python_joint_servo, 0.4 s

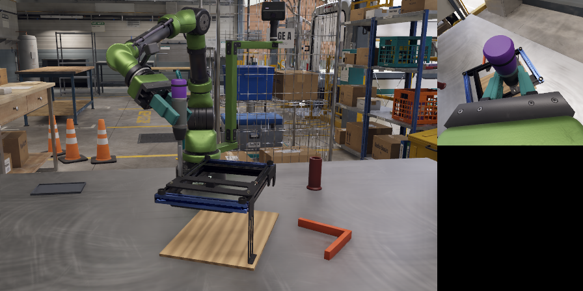R joints 51 13 -35 103 38 93 42, 239 -368 288, 82 4 -57, 5 -100 -1, 34. Camera 859 -1052 431, -58 78 -22, 80 60 0
arm.servo_j([0.888, 0.235, -0.608, 1.799, 0.666, 1.621, 0.736])
arm.gripper.move(0.034)

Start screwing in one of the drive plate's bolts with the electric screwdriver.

arm.servo_j([0.888, 0.236, -0.608, 1.797, 0.661, 1.623, 0.740])
arm.gripper.move(0.000)
